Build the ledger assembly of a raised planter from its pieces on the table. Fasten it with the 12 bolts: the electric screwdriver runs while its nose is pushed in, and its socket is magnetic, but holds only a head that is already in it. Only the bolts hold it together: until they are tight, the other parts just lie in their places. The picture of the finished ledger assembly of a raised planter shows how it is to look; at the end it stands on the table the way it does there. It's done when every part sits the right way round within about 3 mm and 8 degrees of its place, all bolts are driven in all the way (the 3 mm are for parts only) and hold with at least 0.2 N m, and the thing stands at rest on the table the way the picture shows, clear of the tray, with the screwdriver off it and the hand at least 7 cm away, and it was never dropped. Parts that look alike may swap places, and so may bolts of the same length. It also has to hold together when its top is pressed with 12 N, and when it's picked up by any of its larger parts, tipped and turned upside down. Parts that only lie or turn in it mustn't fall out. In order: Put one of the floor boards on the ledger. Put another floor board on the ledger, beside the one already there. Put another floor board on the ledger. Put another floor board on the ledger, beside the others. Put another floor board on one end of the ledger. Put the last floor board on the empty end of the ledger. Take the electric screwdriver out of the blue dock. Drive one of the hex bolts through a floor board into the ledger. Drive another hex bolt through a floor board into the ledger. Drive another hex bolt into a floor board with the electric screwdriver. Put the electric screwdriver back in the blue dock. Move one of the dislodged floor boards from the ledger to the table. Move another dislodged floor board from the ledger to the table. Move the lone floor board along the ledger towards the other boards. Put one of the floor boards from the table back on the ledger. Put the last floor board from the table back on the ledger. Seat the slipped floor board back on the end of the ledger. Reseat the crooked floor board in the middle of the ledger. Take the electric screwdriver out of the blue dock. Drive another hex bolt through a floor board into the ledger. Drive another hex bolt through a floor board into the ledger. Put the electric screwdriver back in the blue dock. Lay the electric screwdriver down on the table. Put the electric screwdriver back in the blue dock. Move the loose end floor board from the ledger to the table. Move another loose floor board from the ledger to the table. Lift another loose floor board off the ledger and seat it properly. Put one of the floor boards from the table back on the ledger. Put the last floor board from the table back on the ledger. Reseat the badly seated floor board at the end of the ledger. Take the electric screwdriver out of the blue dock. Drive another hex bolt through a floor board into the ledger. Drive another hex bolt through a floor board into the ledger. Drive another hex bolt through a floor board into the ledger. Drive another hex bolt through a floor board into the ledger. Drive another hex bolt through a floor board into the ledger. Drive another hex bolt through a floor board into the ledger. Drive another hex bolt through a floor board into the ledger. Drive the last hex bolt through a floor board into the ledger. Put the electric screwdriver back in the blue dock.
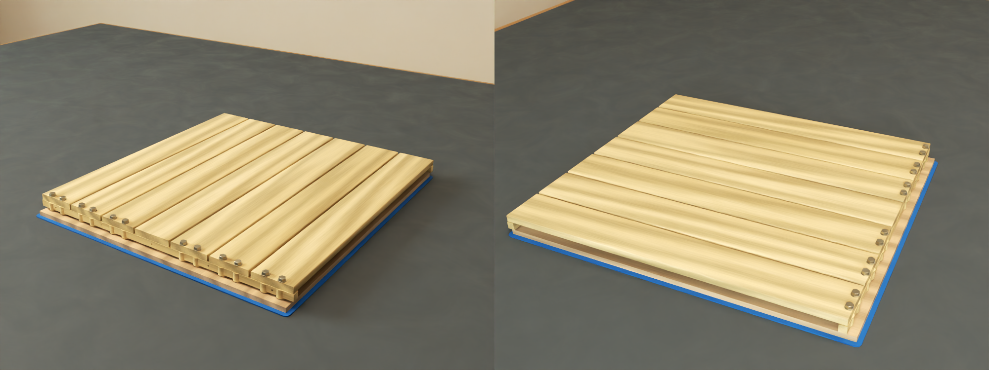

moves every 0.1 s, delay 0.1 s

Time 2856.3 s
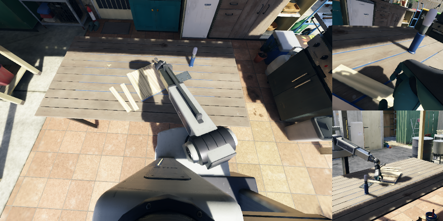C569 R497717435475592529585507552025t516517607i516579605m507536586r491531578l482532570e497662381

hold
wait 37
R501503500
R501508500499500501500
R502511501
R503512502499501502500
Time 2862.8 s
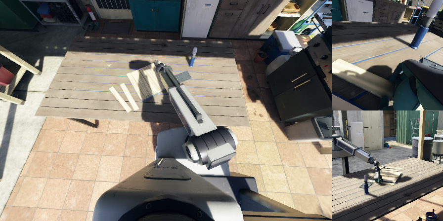C569 R498724436473592528585509551017t517523604i517573605m507536586r491531577l482532569e497668383

Rm500498496r500499496
R500503500i501492498m500498496r500499496l502499496
Rm500498496r500499496l501499496
Rm500499496r500499496l501499496
Rm500499496r500499496l501499496
Rm500499496r500499496
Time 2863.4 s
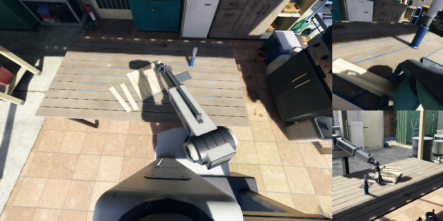C569 R498724436473592528585509551014t517523604i517572604m507533578r492529571l484530562e497668383

Rm500499496r500499496l500500498
Rm500499496r500499496
Rm500500496r500500496l500501499
Rr500500496l500501499
Rm500501498
R500500500m500501498r500500497l500501499
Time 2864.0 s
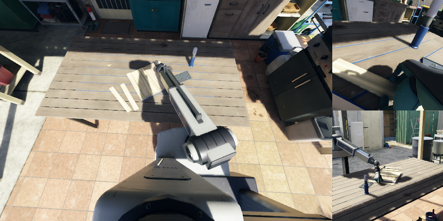C569 R498724435473592528585509551014t517523604i517572604m507532571r492528566l483530557e497668383

R500496500
R500493501t500509497
R501491501t500509497
R502488500i501492497
R502486500
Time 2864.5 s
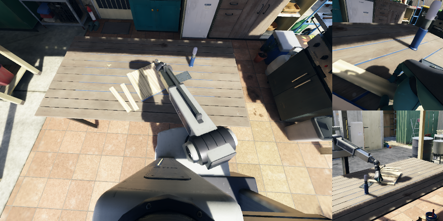C569 R498720435473592528585510551013t517525604i517572605m507533570r492528564l483531556e497664382

R501485500
R501485500
R501490500
R501496501
hold
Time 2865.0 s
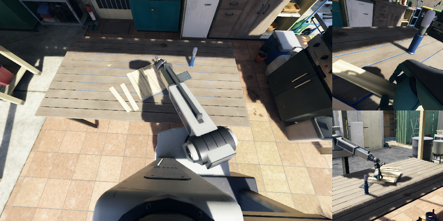C569 R498714435473592528585510551013t517525604i517572605m507533570r492528564l483531556e498659382

hold
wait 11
Ri502491497
hold
hold
hold
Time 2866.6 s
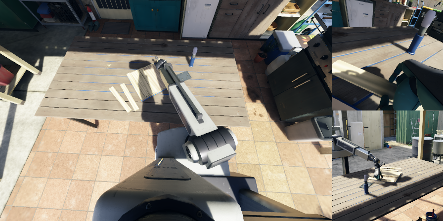C569 R498714435473592528585510551013t517525604i518572605m507533570r492528564l483531556e498659382

hold
hold
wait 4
R500499500
R496494498
R491488495500500501500
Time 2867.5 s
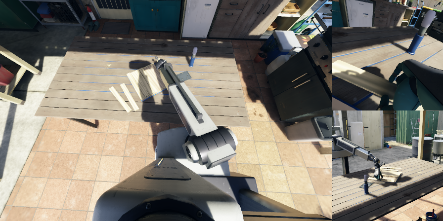C569 R497713435473592528585510551013t517525604i518572605m507533570r492528564l483531556e497658381

R482487491500500502500
R474489487500500502500
R468494482499500503500
R464498478499500504500
R463502476500500504500
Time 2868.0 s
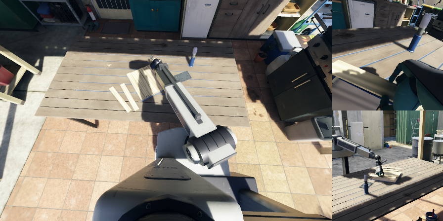C569 R484709428469591528585513551013t517525604i518572605m507533570r492528564l483531556e486654374

R463506477500499503500
R468509480499499503500
R474511484499500503500
R483513489t500508498
R492513495
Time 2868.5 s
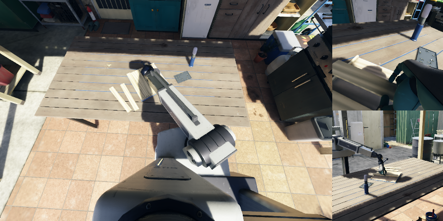C569 R466714416465589528584517551013t517525604i518572605m507533570r492528564l483531556e475658366

R497508498
hold
R501500500
hold
hold
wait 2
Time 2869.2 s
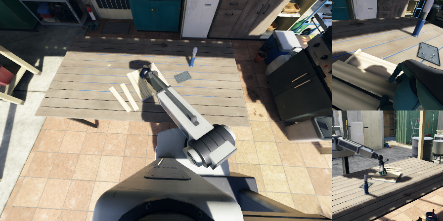C569 R465716416465589527584518551013t517525605i518572605m507533570r492528564l483531556e474660365

hold
hold
Rt501508497
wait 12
R501500501
R501501501499500500500
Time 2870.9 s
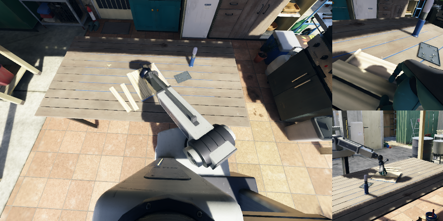C569 R465716416465589527584518551013t517525605i518572605m507533570r492528564l483531556e474660365

R501501501
R501501501498501500500
R501501501
R500501501498501500500
R500502500
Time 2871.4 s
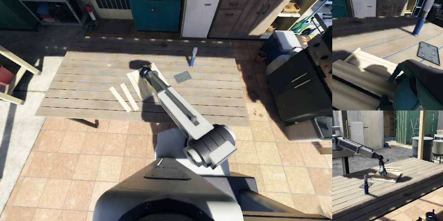C569 R465717416465590525585519550013t517525605i518572605m507533570r492528564l483531556e473660367

R500503500
R500503500
R500503501
R501503500
R501502500
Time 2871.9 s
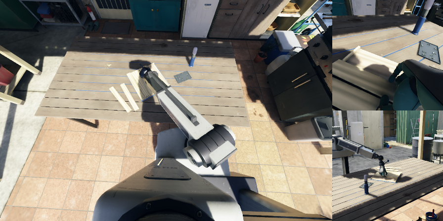C569 R465719416465590525585519549013t517525605i518572605m507533570r492528564l483531556e473661367

R501501500
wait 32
Rt500505498i500495498
Rt500501500i500499500r500500499
Rt500499500i500501500r500500501
Rr499500500
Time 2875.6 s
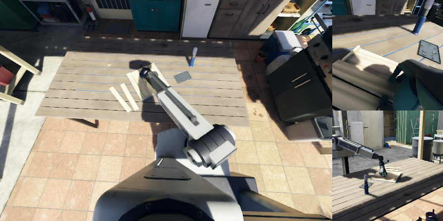C569 R465719416465590525585519549013t518524605i518572605m507533570r492528564l483531556e473661367

Rt500499500i500502500r500500499
Rt500498500i500503500m500500501r500500501
Rt499495502i499505500m500500502l500500501
Rt499495502m500501508r500500505l500500506
Rt499496501m500502511r500501509l500500509
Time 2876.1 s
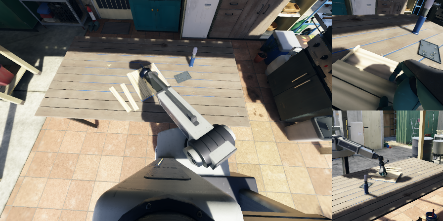C569 R465719416465590525585519549021t517519606i517577605m507533575r492528568l483531560e473662367

Ri499501500m500502511r500501504l499501509
Rm499502508r499503506l500500504
Rm499502505r499502505l500500502
R501499501m500501503l500501502
R500495501m500501502l500501505
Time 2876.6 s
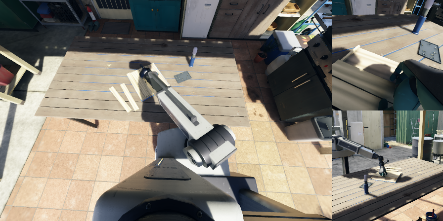C569 R465719416465590525585519549024t517518606i516578605m506536585r491531577l482531566e473661367

R500490500r500500501
R501485500l500501502
R501486501l500501501
R501492501
Rl500500501
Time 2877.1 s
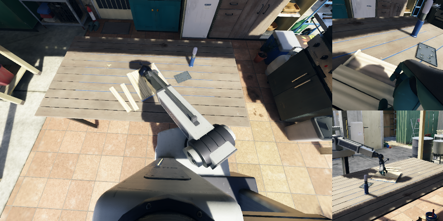C569 R465713416465590525585519549024t517518606i516578605m506536586r491531578l482533570e473656367

hold
Rl500500501
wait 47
Ri500501500
R499497496499500499500
R497493490498498499500
R493492481497496498500
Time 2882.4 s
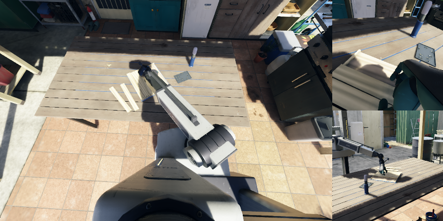C569 R464712413466591523585519550024t517518606i516579605m506536586r491531578l482532570e472655365

R490493473495493496500
R487493465494491494500
R485493459493490493500
R484496456492489492500
R485499455492489492500
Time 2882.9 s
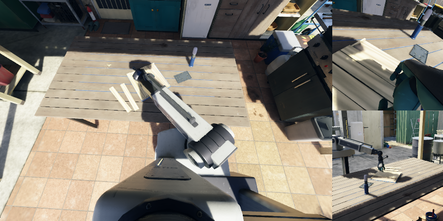C569 R456709390476597506576515563024t516518606i516579605m506536586r491531578l482532570e466650351

R487500455493489492500
R489499454493489491500
R490499454493489491500
R490501455493490491500
R492503455493490490500
